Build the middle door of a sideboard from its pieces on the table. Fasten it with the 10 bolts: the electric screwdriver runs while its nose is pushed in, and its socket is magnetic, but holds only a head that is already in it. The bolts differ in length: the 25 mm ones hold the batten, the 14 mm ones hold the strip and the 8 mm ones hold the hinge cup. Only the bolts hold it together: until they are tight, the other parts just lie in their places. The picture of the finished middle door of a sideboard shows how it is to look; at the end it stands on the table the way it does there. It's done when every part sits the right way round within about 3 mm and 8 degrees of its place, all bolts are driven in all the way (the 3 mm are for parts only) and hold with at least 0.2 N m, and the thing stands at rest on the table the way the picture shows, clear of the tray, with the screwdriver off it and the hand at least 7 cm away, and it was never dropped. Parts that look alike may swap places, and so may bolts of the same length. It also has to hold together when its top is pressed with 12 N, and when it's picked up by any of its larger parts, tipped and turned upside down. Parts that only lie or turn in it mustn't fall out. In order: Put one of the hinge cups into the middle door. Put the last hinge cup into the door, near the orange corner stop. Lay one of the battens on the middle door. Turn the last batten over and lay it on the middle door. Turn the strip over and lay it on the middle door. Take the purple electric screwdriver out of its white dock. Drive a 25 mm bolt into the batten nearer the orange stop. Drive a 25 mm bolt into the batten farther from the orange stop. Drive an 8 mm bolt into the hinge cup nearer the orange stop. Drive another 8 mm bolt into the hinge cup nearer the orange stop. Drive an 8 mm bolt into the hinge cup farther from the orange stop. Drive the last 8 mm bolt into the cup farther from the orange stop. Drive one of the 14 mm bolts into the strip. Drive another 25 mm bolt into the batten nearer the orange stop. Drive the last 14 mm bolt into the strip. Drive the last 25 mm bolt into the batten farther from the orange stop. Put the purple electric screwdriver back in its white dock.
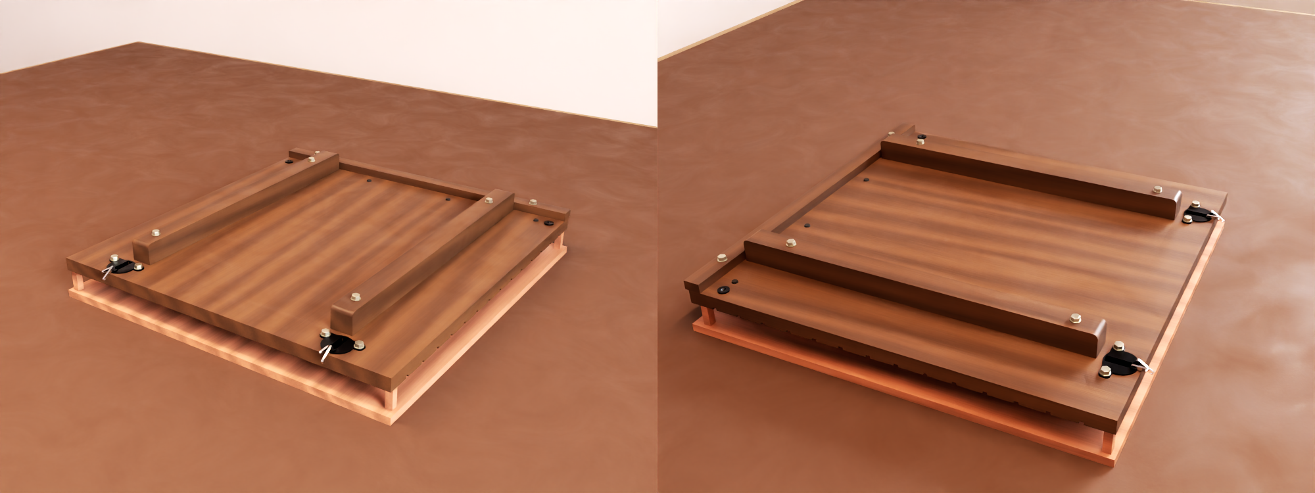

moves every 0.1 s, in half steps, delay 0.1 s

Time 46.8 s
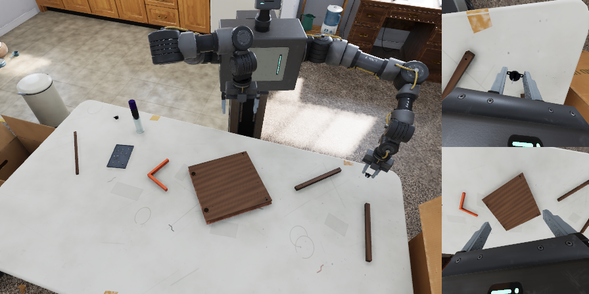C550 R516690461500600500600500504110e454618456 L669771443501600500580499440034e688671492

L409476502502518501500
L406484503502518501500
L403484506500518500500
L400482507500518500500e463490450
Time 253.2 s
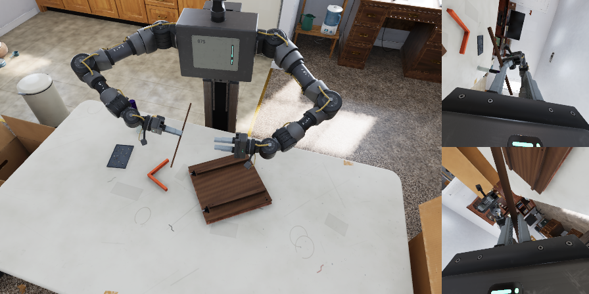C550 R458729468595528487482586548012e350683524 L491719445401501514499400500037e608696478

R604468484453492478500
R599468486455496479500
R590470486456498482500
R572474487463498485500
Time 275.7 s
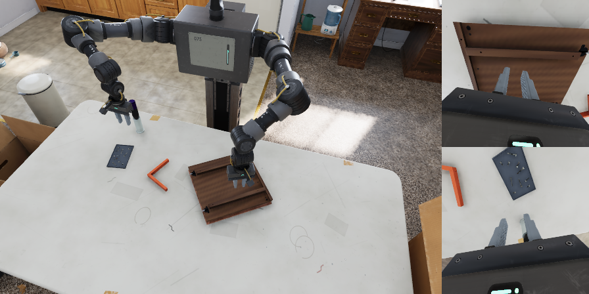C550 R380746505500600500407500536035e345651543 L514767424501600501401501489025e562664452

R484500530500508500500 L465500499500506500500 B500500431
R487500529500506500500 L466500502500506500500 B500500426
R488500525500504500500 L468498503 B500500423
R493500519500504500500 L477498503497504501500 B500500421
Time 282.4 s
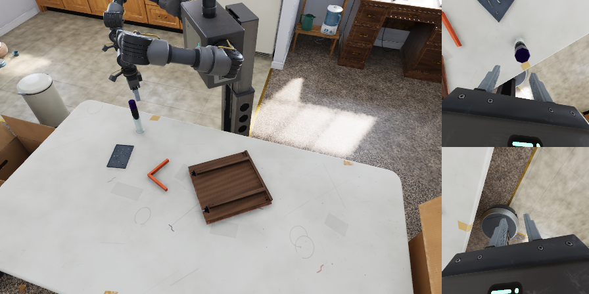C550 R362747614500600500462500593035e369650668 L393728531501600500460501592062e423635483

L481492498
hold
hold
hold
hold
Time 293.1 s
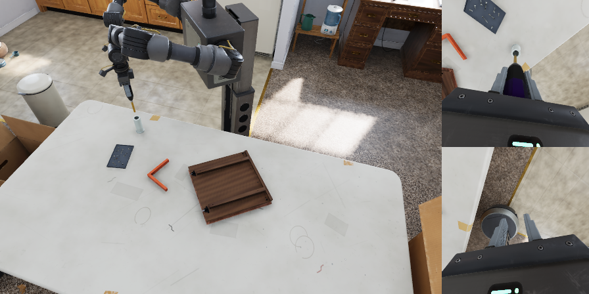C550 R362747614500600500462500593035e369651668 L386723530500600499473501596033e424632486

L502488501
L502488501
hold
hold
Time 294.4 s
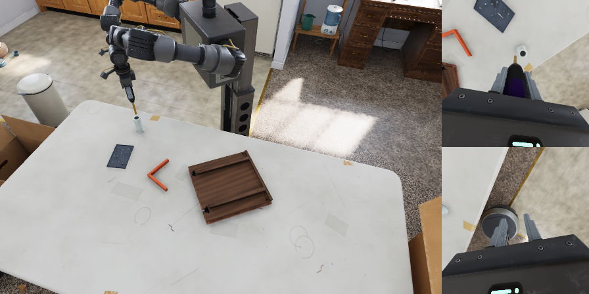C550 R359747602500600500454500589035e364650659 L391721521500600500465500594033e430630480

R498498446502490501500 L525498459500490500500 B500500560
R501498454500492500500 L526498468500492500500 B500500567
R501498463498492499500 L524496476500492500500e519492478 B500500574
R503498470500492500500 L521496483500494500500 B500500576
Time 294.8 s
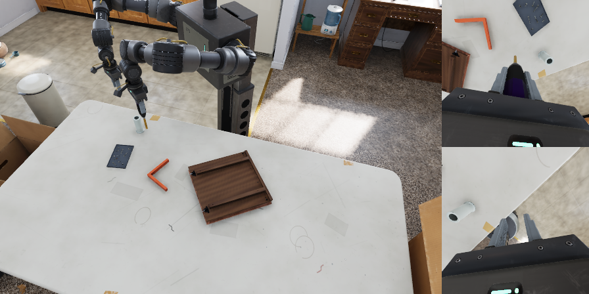C550 R358747565500600501433500574035e352650624 L411721495500600500442500581033e454630463

R506498478 L517496488500496500500 B500500577
R506500487499498502500 L510498493 B500500576
R503500499 L503496499 B500500573
R498500508 L495496506 B500500569
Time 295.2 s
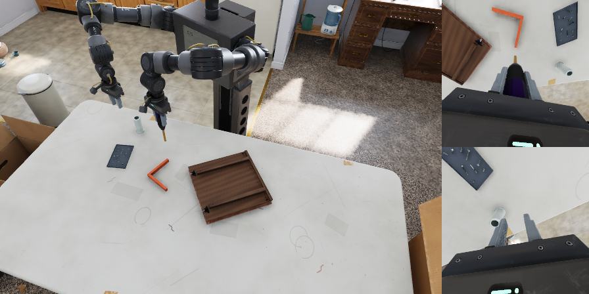C550 R367747530500600500416499554035e347650585 L436721475500600500423500564033e485629454

R494500517500504500500 L489496510498502499500 B500500561
R488498525500506500500 L481496513498506499500 B500500552
R483500532500508500500 L472496513500508500500 B500500541
R478500538498508499500 L464498516500508500500 B500500530
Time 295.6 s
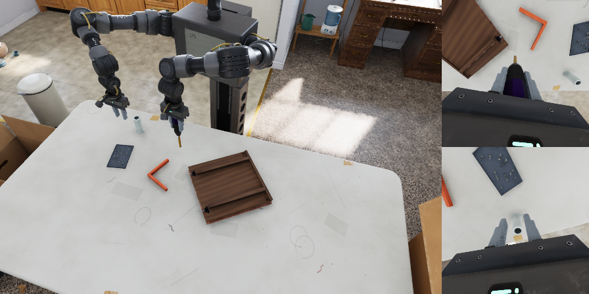C550 R376746511500600501409499541035e348650559 L452721468500600500414500552033e507629455

R476500544498510499500 L460498519500510500500 B500500518
R473500549500510500500 L457496522500510500500
R475500546500510500500e484496543 L460496521500510500500
R482500536500508500500 L468498516500508500500
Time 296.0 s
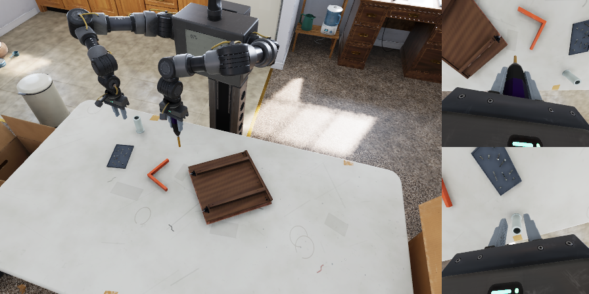C550 R374747515500600500410500543035e345651559 L449721469500600500416500554033e507630459

R490498522 L482498510
R498498510500502500500 L493496501500502500500
hold
hold
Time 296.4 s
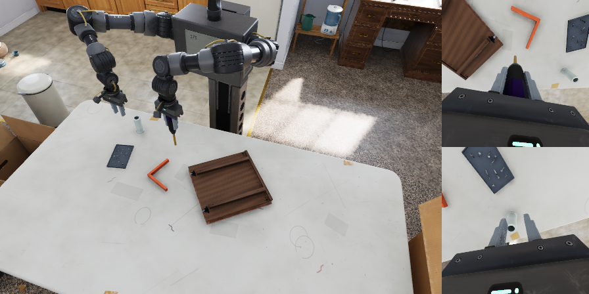C550 R372747519500600500411500546035e343650565 L445721471501600500418500557033e503630461

hold
hold
hold
hold
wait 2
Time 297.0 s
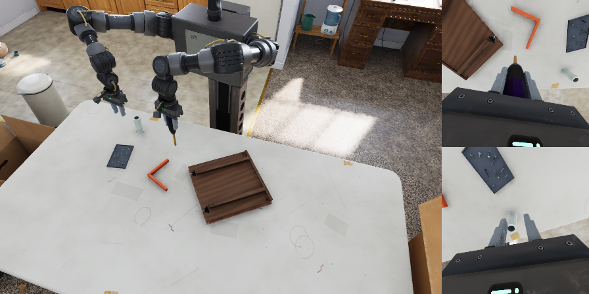C550 R372747519500600500411500546035e343651565 L445721471501600500418500557033e502630461

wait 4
R501502498500504500540 L499496502
R498508490500512500540 L494492508500496500500
R495516478500524500540 L486486516500494500500
R491528458500546500540 L478480525500490500500
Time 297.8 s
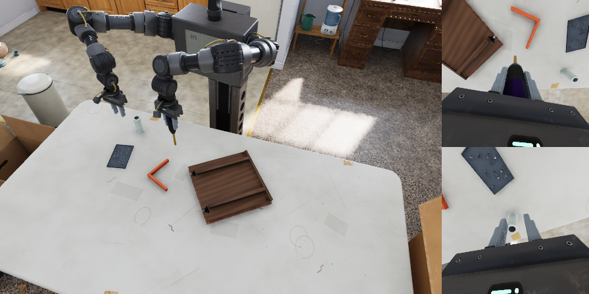C550 R372747518500600500413500550036e343651564 L445720471501600500417500556033e502630462

R487540441500564500540 L473478530500488500500
R485550427500578500540 L475480530500486500500
R486554421500584500531 L479488526500488500500
R487556422500584500500e529544436 L488496517
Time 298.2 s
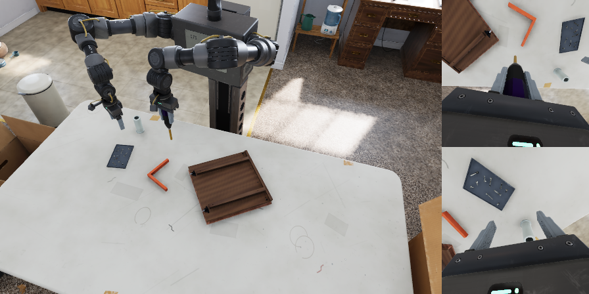C550 R369755507500600501441500581094e346658555 L440716477501600500413501549033e498629466

R489552427497578501500 L497502507
R490548436499568502500 L501502503
R491540448500554500500
R494530469500536500500
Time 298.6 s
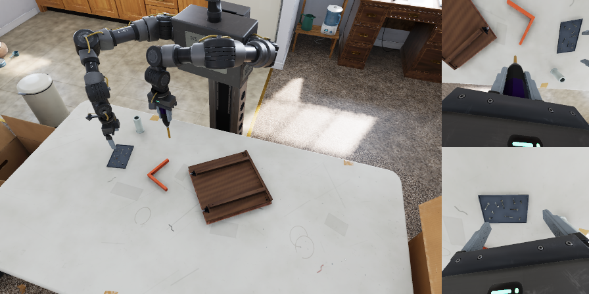C550 R367766491500600501494499600110e352667542 L438717479500600500411500546033e496630467

R496516485497518501500
hold
R501500498
hold
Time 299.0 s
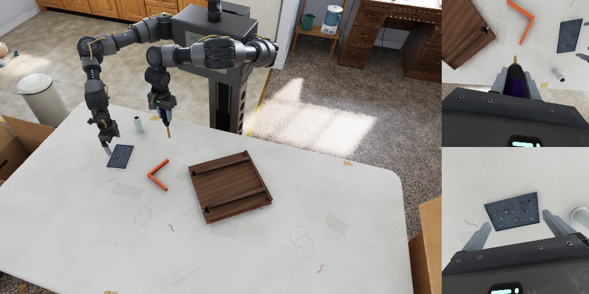C550 R366771487501600500511500599110e355672539 L438717479501600500411500546033e496630467

R500500500500500500500
hold
hold
hold
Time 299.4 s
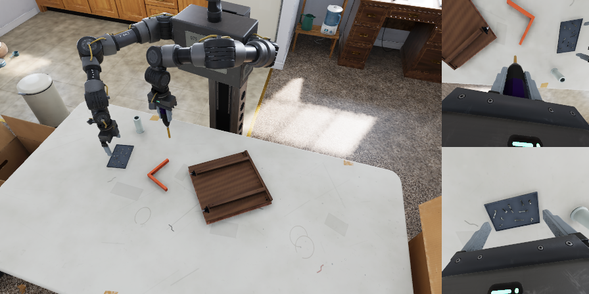C550 R366771486501600500511500599110e355672539 L438717479500600500411500546033e496630467

hold
hold
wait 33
R502500501500496500460
R506502501500488500460
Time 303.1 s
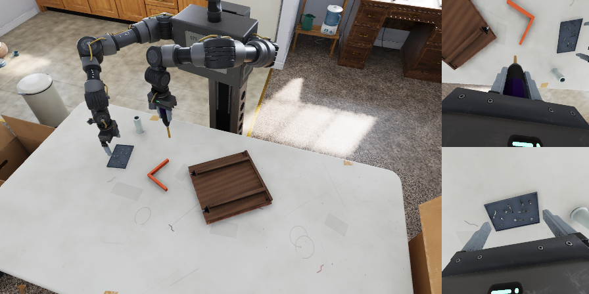C550 R366771487501600500511500599110e355672539 L438717479501600500411500546033e496630467

R510506502500472500460
R514512502500452500460
R519518502500432500460
R525524503500412500460
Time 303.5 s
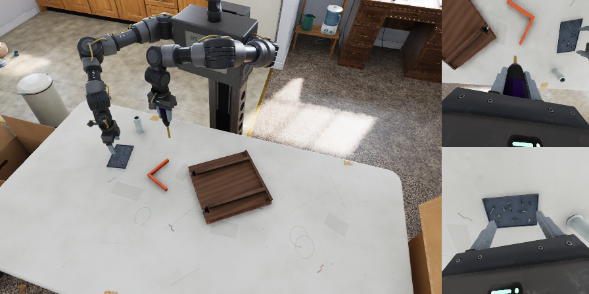C550 R368772487501600500491500600078e355672538 L438717479501600500411500546033e496630467

R529528504500398500460e515494482
R528528506500400500460 Le500500500
R524526505500412500460e508514493
R520522500498430499500 Le499492497
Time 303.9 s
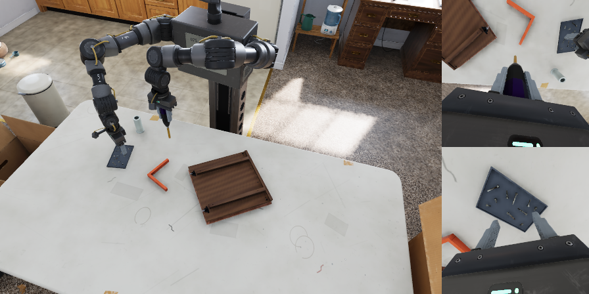C550 R373778488500600501431499572070e358671534 L438717479501600500411501546033e496631467

R513526506500450500460e503522497
R505512498497472501466
R505516502500488500500
hold
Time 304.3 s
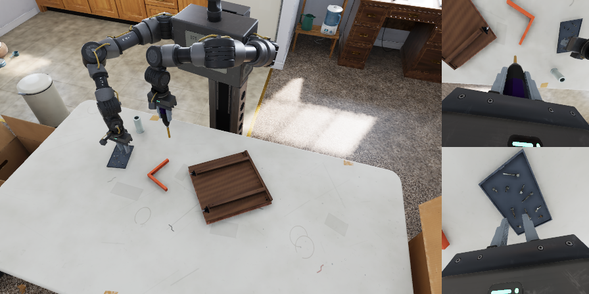C550 R376783488500600500409500540027e359675533 L438717479501600500411501546033e496630467

hold
hold
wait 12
R500500500
R498504499
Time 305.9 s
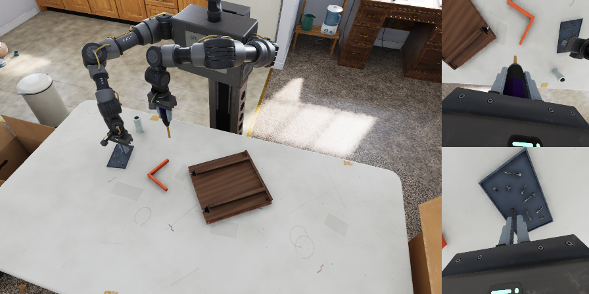C550 R376783488500600500408500539009e360675533 L438717479501600500411500546033e496630467

R499506497
R500508496
R500508496
R499508497
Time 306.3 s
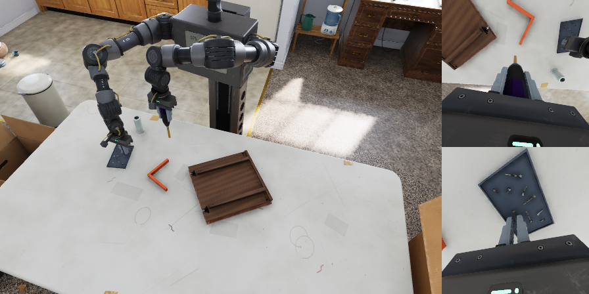C550 R376785487500600500408500539009e360676532 L438717479501600500411500546033e496630467

R499508497
R500508500
R500510500
R500510500
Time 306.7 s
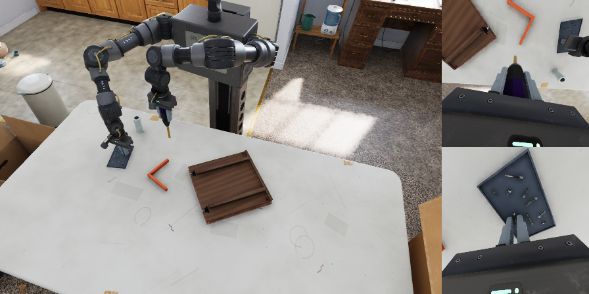C550 R376787487500600500408500539009e361678532 L438717479501600500411500546033e496630467

R500508500
R501504503
R501504503
R500500500
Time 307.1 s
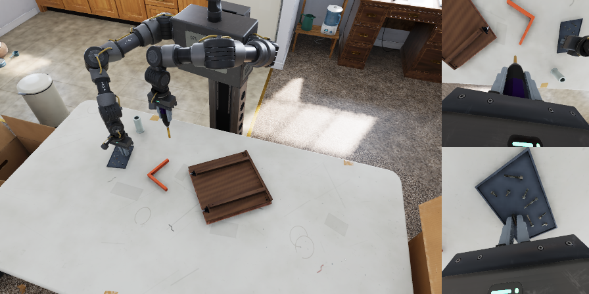C550 R376788487500600500408500539009e361679532 L438717479500600500411500546033e496630467

hold
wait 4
R502500501500498500497
hold
hold
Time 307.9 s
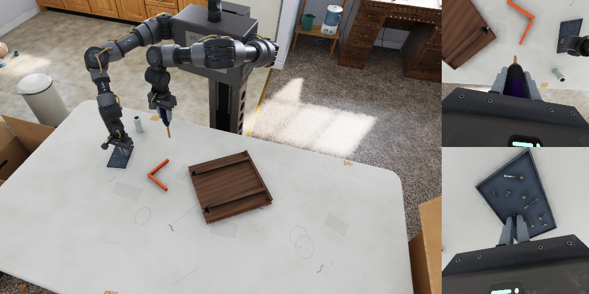C550 R376788487500600500408500538009e361679532 L438717479501600500411500546033e496630467

hold
hold
hold
R499500502500500500497
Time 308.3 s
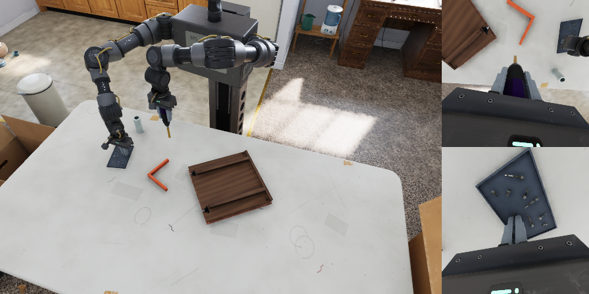C550 R376788487500600500408500538003e361679532 L438717479500600500411500546033e496630467

hold
hold
R500500500500500500506
hold
hold
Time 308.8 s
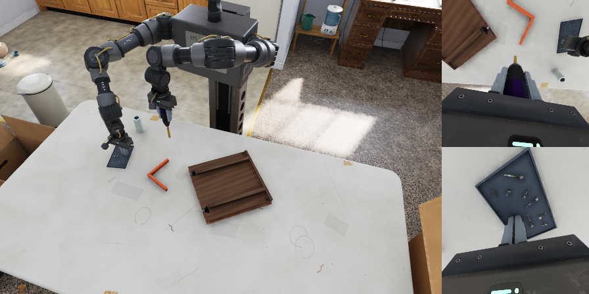C550 R376788487500600500408500538002e361679532 L438717479500600500411500546033e496630467

hold
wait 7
R500492500 L500500500
R500480500 L496504498
R500460500 L495506498
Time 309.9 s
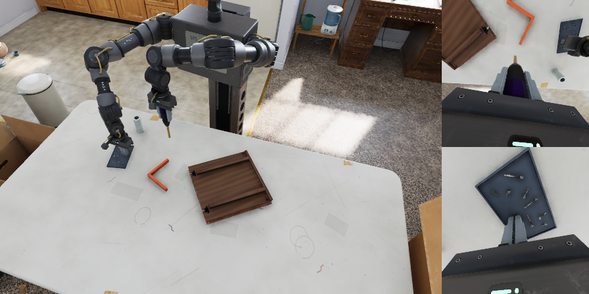C550 R376788487500600500408500538002e361678532 L438717479500600500411500546033e496630467

R502440501 L495508498
R512430499496494494500 L496508498
R523434497492486488500 L496506498
R543446493484472477500 L496504498
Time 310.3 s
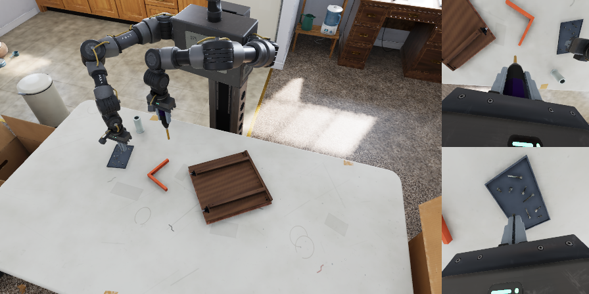C550 R377777487502600499407502537002e358671534 L437719478501600500411501546033e495631467

R567462489474458466500
R585474486461448456500
R596480487452442452500e458534567
R599482486442440454500
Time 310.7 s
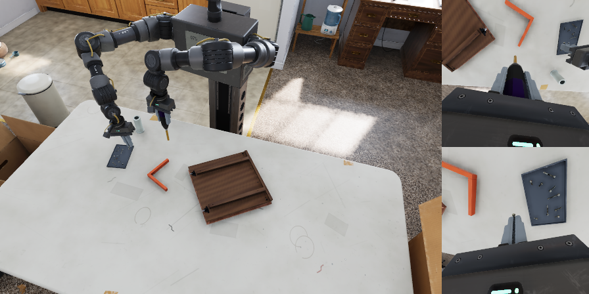C550 R389768485525596486404527508002e351669544 L436720478500600500411500546033e494632467

R601482487434442457500
R599482486429448459500
R599480486425454461500
R596480487422462464500
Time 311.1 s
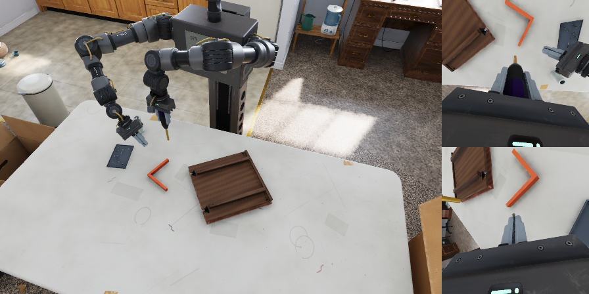C550 R410764482562571467424545454002e346681555 L436720478500600500411500546033e494632467

R589480488420470468500
R581480491423476471500e523590506
R576480493426482475500
R563484496439490479500
